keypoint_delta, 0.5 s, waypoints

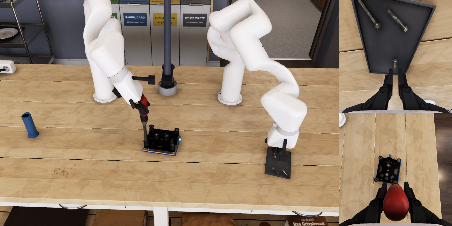R -105 699 911, 50 86 -3, -4 -1 -100, 34. L 435 889 869, 5 97 25, -98 0 18, 10. Camera 936, 0 63 78, 100 1 0

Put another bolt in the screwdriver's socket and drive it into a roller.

R500506501499500466502501535 L499511494502496512502496512
